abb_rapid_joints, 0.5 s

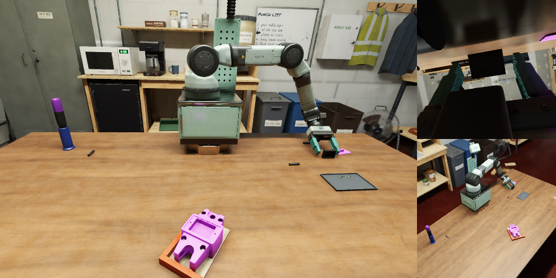R joints -97 80 3 71 -71 70 -30, 105 519 787, 86 1 -50, -1 100 0, 77. Camera 877 -56 1187, -91 6 -41, 5 100 3
MoveAbsJ [-97.2,80.3,3.1,70.9,-70.8,69.8,-30.1], vmax, fine, tool0;
g_MoveTo 76.8;

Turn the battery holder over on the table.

MoveAbsJ [-88.0,71.2,9.5,79.6,-68.3,57.2,-35.9], vmax, fine, tool0;
